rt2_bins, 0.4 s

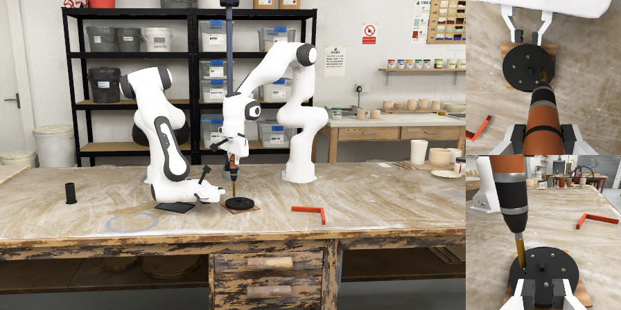R 459 -71 85, -29 95 -9, 96 29 0, 16. L 405 -11 201, 0 1 -100, -91 -41 0, 32. Camera 2013 -113 618, -97 6 -24, 6 100 0

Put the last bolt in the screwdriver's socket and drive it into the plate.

0 128 128 128 128 128 128 204 128 128 126 128 128 128 255
